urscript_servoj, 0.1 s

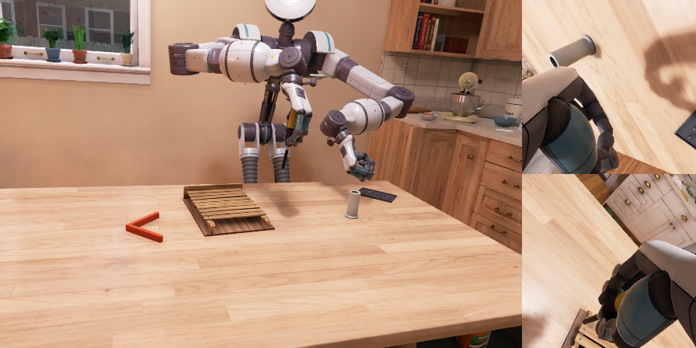R joints 104 43 -82 94 53 -79 44, 830 -218 275, -8 -23 -97, 99 7 -10, 20, tips 22 39 153, 34 78 154, 9 80 154. L joints 87 34 -90 104 16 -93 -2, 748 174 126, 35 86 -37, -67 51 54, 0, tips 24 -49 133, 28 -65 135, 9 -56 78. Torso joints 489. Base. Camera 2050 -702 539, -91 30 -29, 29 96 8
servoj([1.8083, 0.7539, -1.4258, 1.6458, 0.9326, -1.3858, 0.7645]) # right
rq_move(212) # right
set_thumb([0.022, 0.039, 0.153]) # right
set_index([0.034, 0.078, 0.154]) # right
set_middle([0.009, 0.080, 0.154]) # right
servoj([1.5227, 0.5877, -1.5646, 1.8102, 0.2827, -1.6248, -0.0420]) # left
rq_move(255) # left
set_thumb([0.024, -0.049, 0.133]) # left
set_index([0.028, -0.065, 0.135]) # left
set_middle([0.009, -0.056, 0.078]) # left
set_torso([0.489])
set_base([0.000, 0.000, 0.0000])

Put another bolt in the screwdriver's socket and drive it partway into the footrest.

servoj([1.8198, 0.6719, -1.4124, 1.6372, 0.9353, -1.4552, 0.8597]) # right
rq_move(243) # right
set_thumb([0.022, 0.063, 0.145]) # right
set_index([0.032, 0.069, 0.152]) # right
set_middle([0.008, 0.067, 0.149]) # right
servoj([1.5127, 0.5951, -1.6134, 1.8387, 0.0974, -1.6008, 0.0458]) # left
set_thumb([0.025, -0.052, 0.131]) # left
set_index([0.029, -0.061, 0.133]) # left
set_middle([0.009, -0.056, 0.079]) # left
set_base([0.000, 0.000, -0.0001])
